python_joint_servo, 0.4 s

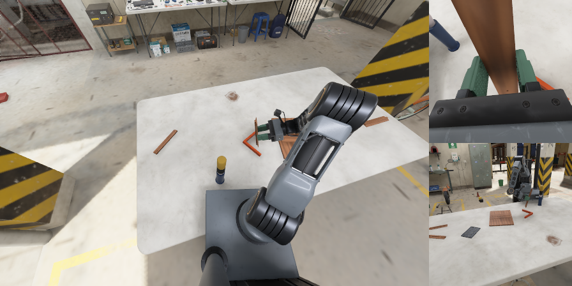R joints 34 40 108 54 85 27, 439 -72 162, 8 92 -39, 100 -8 1, 42. Torso joints 478. Base. Camera 11 164 733, 55 -2 -83, -3 -100 0
arm.servo_j([0.598, 0.694, 1.882, 0.949, 1.476, 0.476])
arm.gripper.move(0.042)
torso.move(0.478)
base.move(0.000, 0.000, 0.000)

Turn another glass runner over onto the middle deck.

arm.servo_j([0.664, 0.620, 1.786, 0.708, 1.356, 0.587])
arm.gripper.move(0.034)
